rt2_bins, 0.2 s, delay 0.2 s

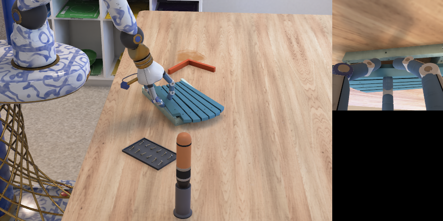R 492 -51 53, 36 14 -92, 9 98 18, 26, tips 0 -21 146, 18 9 145, -18 11 146. Base. Camera 634 -1666 903, -7 87 -48, 100 8 0

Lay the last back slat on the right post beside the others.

0 129 128 127 127 128 128 235 128 128 128 128 128 128 128 128 128 128 128 128
